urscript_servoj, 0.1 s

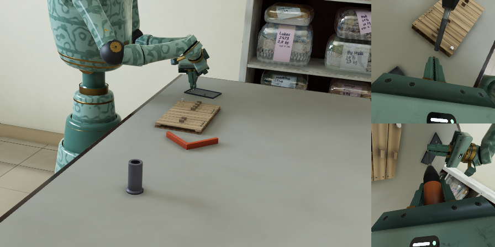R joints 37 19 -46 86 99 -69 14, 472 29 176, 6 84 -54, -61 46 64, 37. L joints 2 12 -10 101 71 -83 148, 415 120 69, 31 -62 -72, -89 -45 0, 2. Torso joints 399. Base. Camera 902 -1881 643, -23 91 -34, 96 27 6
servoj([0.6544, 0.3298, -0.8005, 1.4947, 1.7234, -1.1965, 0.2375]) # right
rq_move(169) # right
servoj([0.0397, 0.2143, -0.1683, 1.7711, 1.2396, -1.4488, 2.5832]) # left
rq_move(249) # left
set_torso([0.399])
set_base([0.000, 0.000, 0.0000])

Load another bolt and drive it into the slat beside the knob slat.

servoj([0.6544, 0.3313, -0.7999, 1.4966, 1.7255, -1.1968, 0.2386]) # right
rq_move(255) # right
servoj([0.0415, 0.2127, -0.1709, 1.7751, 1.2370, -1.4517, 2.5899]) # left
rq_move(241) # left
